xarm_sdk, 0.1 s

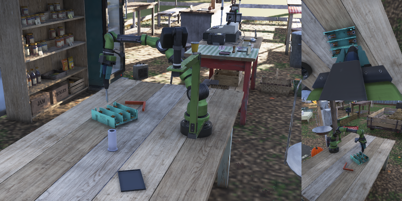R 544 -33 241, 9 22 -97, 92 -40 0, 37. Camera -346 1702 771, 32 -89 -33, -94 -34 1
arm.set_servo_cartesian([544.4, -33.5, 241.2, -179.9, -13.7, 66.6])
arm.set_gripper_position(339)

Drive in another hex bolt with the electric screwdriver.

arm.set_servo_cartesian([547.7, -26.9, 237.5, -179.9, -14.0, 66.6])
arm.set_gripper_position(249)
